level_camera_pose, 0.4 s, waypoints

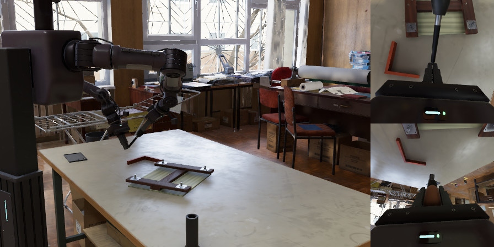R -187 420 1883, -57 71 41, -44 15 -88, 34. L -296 539 1961, 42 86 -30, -57 0 -82, 2. Base. Camera 651, 0 21 98, 100 0 0
R453605721443571541456515412034 L426635740542586470443500418002 B500500500

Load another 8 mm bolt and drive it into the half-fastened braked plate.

R453604721442571541479535409001 L426634740542586471443500418000
